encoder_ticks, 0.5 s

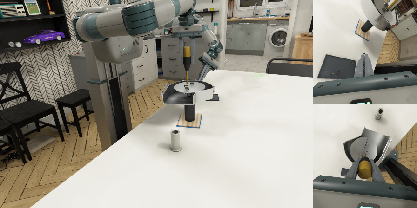R joints 95 20 -83 116 -82 96 -21, 482 -17 316, 0 1 -100, -89 -46 0, 36. L joints 72 70 -100 114 -55 48 -23, 440 241 132, -13 -73 -67, -61 -48 63, 2. Torso joints 743. Base. Camera 925 -927 563, -52 74 -42, 83 55 -8
3127,2276,1104,3363,1109,3136,1806,36,2872,2850,912,3340,1422,2598,1782,2,743,0,0,2048

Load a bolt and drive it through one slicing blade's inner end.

3126,2276,1102,3364,1108,3135,1806,26,2738,2842,1048,3256,1656,2672,1255,0,743,0,0,2048
